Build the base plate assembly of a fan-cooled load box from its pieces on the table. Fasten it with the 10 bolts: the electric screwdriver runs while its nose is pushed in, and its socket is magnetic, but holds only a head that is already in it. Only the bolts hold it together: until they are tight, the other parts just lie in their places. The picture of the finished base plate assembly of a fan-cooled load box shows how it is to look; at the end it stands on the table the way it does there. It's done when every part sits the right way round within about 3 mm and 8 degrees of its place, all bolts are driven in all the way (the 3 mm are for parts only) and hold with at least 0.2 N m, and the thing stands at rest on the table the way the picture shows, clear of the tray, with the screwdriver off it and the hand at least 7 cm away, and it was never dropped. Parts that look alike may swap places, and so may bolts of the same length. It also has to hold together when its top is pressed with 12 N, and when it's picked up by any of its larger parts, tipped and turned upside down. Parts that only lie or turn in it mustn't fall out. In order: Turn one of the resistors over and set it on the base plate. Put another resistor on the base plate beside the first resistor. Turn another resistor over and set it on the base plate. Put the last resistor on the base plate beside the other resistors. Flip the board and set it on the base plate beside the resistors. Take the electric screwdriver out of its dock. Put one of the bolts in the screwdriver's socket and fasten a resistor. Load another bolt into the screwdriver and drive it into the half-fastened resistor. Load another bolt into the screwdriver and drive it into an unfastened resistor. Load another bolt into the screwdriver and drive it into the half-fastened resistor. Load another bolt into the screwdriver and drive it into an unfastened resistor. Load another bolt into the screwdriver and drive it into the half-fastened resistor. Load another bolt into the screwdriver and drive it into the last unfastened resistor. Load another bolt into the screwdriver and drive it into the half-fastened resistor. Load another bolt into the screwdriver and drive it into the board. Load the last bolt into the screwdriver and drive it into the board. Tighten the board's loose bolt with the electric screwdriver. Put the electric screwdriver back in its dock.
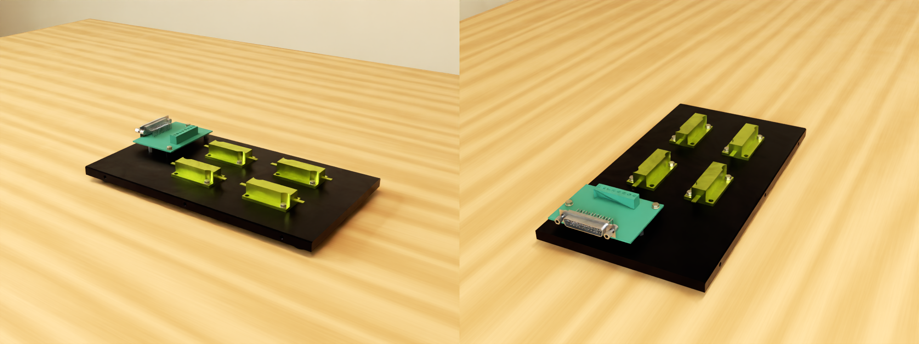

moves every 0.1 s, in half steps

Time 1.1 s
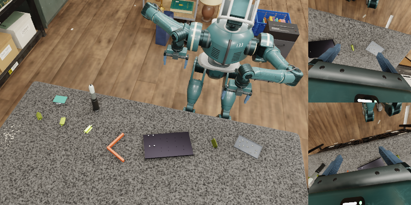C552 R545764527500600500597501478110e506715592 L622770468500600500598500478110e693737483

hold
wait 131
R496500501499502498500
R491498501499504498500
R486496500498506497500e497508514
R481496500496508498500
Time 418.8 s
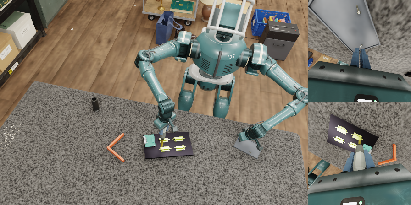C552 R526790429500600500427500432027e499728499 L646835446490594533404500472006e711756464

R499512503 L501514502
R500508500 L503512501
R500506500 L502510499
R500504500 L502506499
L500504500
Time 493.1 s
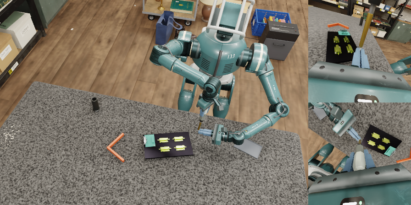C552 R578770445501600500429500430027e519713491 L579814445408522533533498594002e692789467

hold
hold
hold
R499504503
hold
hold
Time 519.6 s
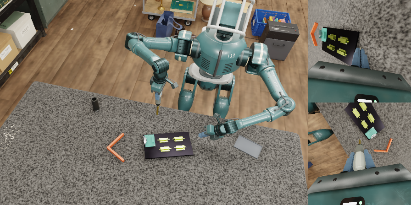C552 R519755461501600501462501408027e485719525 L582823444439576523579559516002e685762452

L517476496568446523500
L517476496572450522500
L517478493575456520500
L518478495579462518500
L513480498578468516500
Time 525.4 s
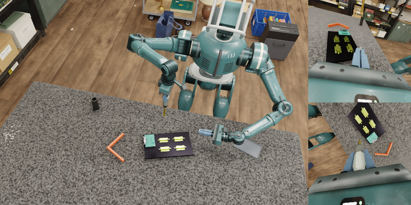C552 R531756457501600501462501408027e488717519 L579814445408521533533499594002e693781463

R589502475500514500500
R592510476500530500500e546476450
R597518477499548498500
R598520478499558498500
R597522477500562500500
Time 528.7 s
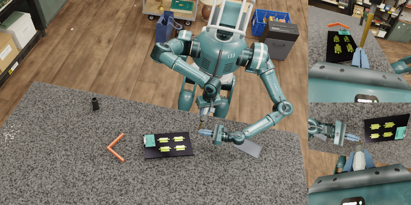C552 R579771446501600499402501478027e520709492 L579814445408522533533499594002e693781463

hold
R504502499502496499500
R500502500502480499500
R498502501500460500500
R497504502500450500500
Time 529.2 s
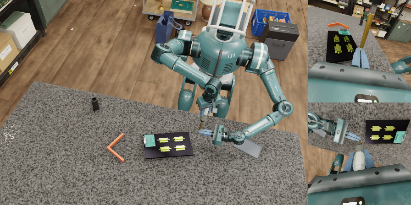C552 R579771446501600500407501464027e520710491 L579814445408522532533499594002e693781463

R499504503500448500500
R501502502500448500500e498508497
R501502502500450500500
R500504500502468499500
R500504500
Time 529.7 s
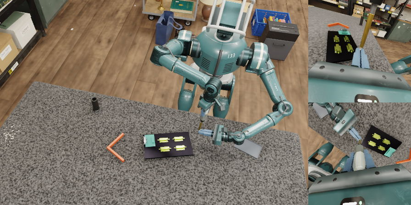C552 R579771446501600500430501429027e519713490 L579814445408522533533499594002e693781463

hold
hold
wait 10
R503502501
R504500499
hold
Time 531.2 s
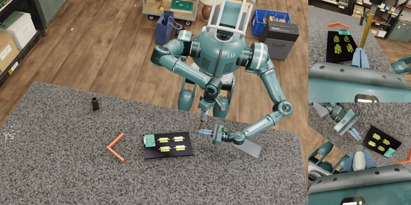C552 R580770445500600501430501429027e520713490 L579814445408522533533499594002e693781463

R504502499499494498500
R501504502499474498500
R499504503501456497500
R498504504502450499500
R499502503500448500500
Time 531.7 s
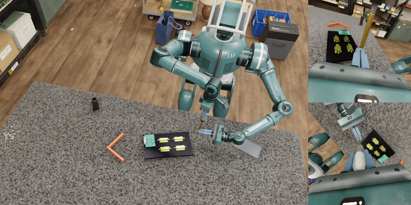C552 R580771446501600501455501411027e519714489 L579814445408522533533499594002e693781463

R499502503500448500500
R499502503502454499500
R500502500502472499500
R500502500 L500498500501500502500
hold
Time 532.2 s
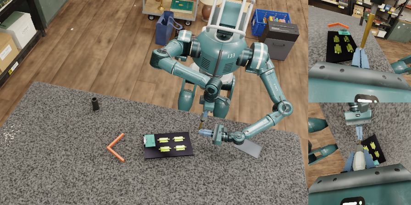C552 R580771446500600501481501402027e519716489 L579814445408521533533498594002e693781463

hold
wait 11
R499500498
R501500497
R499502498500508500500e501492502
R499502503500526500500
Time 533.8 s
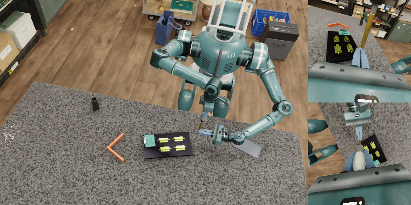C552 R580771445501600501476501403027e519716489 L579814445408521533533498594002e693781463

R498502504500540500500
R499502503500544500500
R500502500500546500500
R500500500500546500500
R499502498500546500500
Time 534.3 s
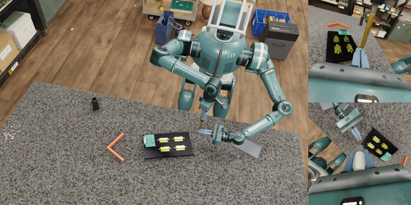C552 R580771446501600500442501419027e519714490 L579814445408521533533498594002e693781463

R499502498501546502500
R499502498501546502500
R500500500500546500500
R498500501500546500500e504486507
R497500499500546500500
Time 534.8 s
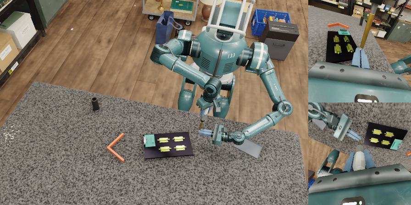C552 R579771446502600500411501454027e519711491 L579814445408521533533498594002e693781463

R497500499501546502500
R500500500501544502500
R501502502500538500500
R501502502500520500500
R500500500500506500500
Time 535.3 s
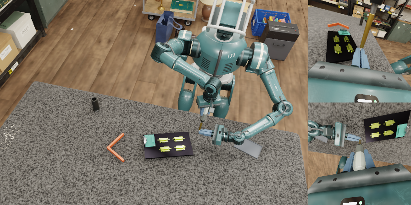C552 R579771446501600500401501483027e520709492 L579814445408521533533498594002e693781463

R500500500
hold
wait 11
R502500499
hold
R502500499500488500500
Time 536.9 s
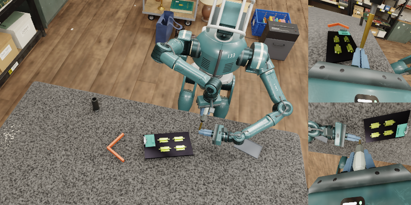C552 R579771446501600500402501482027e521709492 L579814445408521533533498594002e693781463

R501500502500468500500
R501502504500454500500
R501502504500450500500
R501502502502448499500
R501502502502448499500
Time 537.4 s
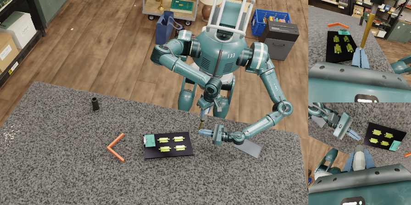C552 R580771446501600500418501442027e520712491 L579814445408521533533498594002e693781463

R501500502500450500500e498506497
R503500501500450500500 L500498500
R502500499502448499500
R502500499501448497500
R502500499499450498500
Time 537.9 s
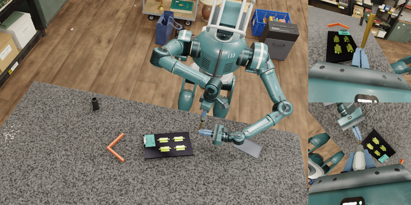C552 R580771446501600501454501411027e519714489 L579814445408521533533498594002e693781463

R503502501500450500500
R502502499500460500500
R500502500500480500500 L500498500
hold
hold
R500500500
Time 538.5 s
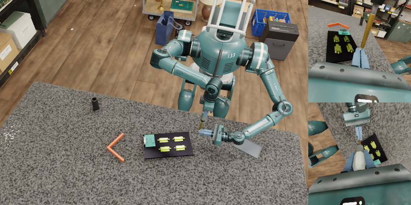C552 R580771446500600501475501403027e519716489 L579814445408521533533498594002e693781463

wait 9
R500500500
R499500498
R499498498
R501498497
R501500497499512498500
R498502501499528498500e499490506
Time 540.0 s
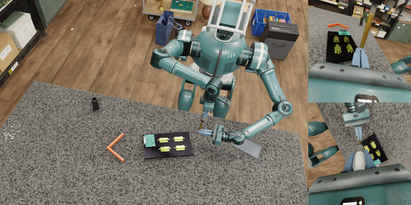C552 R580770445501600501472501404027e519716489 L579814445408521533533498594002e693781463

R498502504500536500500
R501500504500540500500
R501500502500540500500
R500500500500540500500
R499500498500540500500
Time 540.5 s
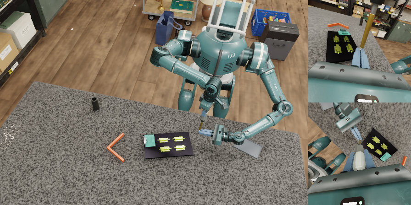C552 R580771446501600500440501420027e519713490 L579814445408521533533498594002e693781463

R500500500501538502500
R500500500501526502500
R500500500500512500500
hold
hold
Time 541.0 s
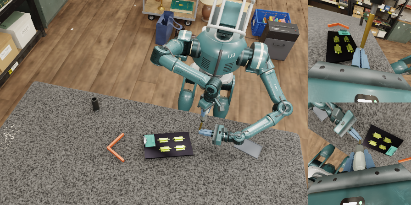C552 R580771446501600500425501434027e520712490 L579814445408521533533498594002e693781463

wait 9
R500498500
R500494500
R498488501
R500484500
R499482498
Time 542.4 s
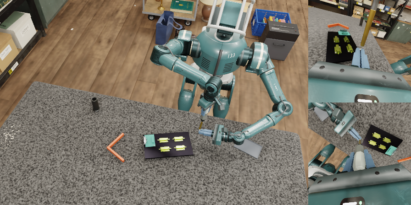C552 R579768446501600500425501434027e519712491 L579814445408521533533498594002e693781463

R500488500
hold
hold
hold
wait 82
L500500500498500497500
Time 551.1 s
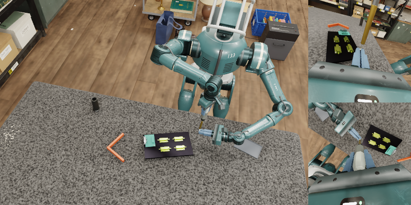C552 R579768446501600500425501434027e520711491 L579814445408521533533498594002e693781463

L502500499497500492500
L502500499496500491500
L502498499496500491500
L502500499497500492500
hold
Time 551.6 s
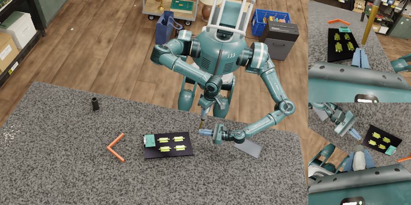C552 R579768446501600500425501434027e520711491 L580814445410529532533499594002e694777461

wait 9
R500498500500502500500
R500498500500514500500
R501500497500530500500
R501500497500550500500
R501502497500560500500e509484506
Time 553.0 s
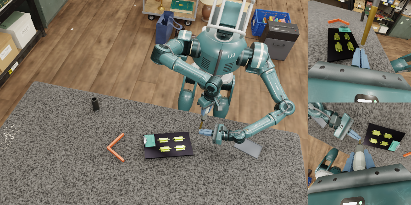C552 R580768445501600500413501451027e520710491 L580814445410529532533499594002e694777461

R500502500500552500500
R500500500500536500500 L500498500
R500498500500518500500
hold
hold
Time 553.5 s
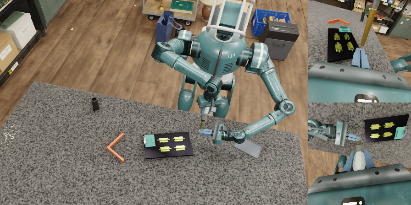C552 R580768445501600500402501478027e521708492 L580814445410529532533499594002e694777461

hold
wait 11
R498502501
R498508501
R498510501
R499508498
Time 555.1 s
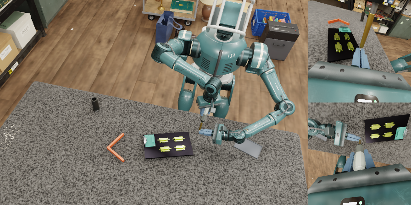C552 R579770445501600500403501478027e521709492 L580814445410529532533499594002e694777461

R500504500
R503502501
R504500499
R504500499
R503500501500488500500
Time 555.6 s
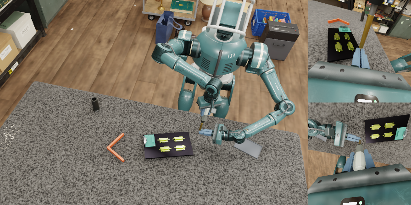C552 R580771445500600500403500477027e521709491 L580814445410529532533499594002e694777461

R499500503500466500500
R499500503502452499500
R499500503502450499500
R501500502502450499500
R501498502502448499500
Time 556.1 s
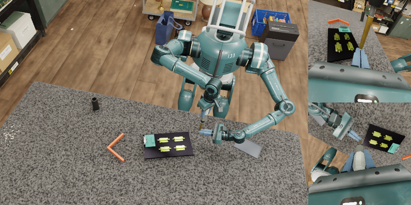C552 R580771445501600500422500438027e520712490 L580814445410529532533499594001e694777461

R503498501502462499500
R503498501502484499500
R501498502
hold
R501498502502500499500
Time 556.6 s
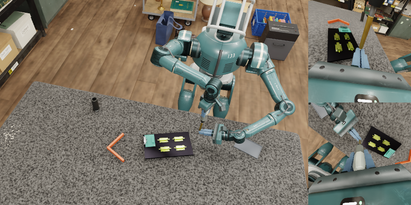C552 R580771445501600500430500429027e520713490 L580814445410529532533499594002e694777461

L500500500
hold
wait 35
R500500500 L500500500500500500514
L500500500500500500508
hold
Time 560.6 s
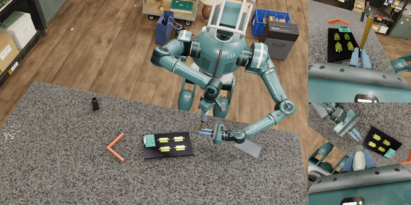C552 R580771445501600501430501429027e520714490 L580814445410529532533499594010e694777461

hold
hold
R498494501
R498488501
R498478501e502484506
R498472501
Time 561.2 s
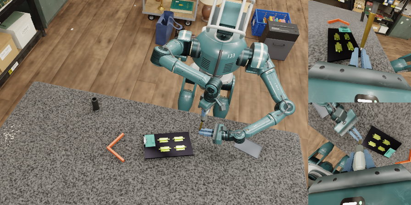C552 R580769445501600501430501429027e520712490 L580814445410529532533499594010e694777461

R499474503
R501482502
R502488499
hold
hold
